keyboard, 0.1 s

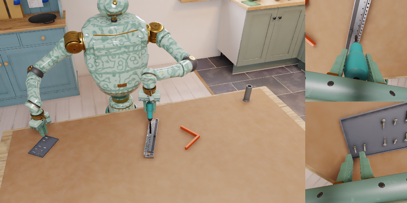R -637 1065 1145, 0 100 0, -33 0 -94, 16. L -27 909 1151, 0 100 0, -100 0 9, 37. Base. Camera 1108, -1 60 80, 100 1 0

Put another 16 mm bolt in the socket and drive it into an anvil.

L> x10
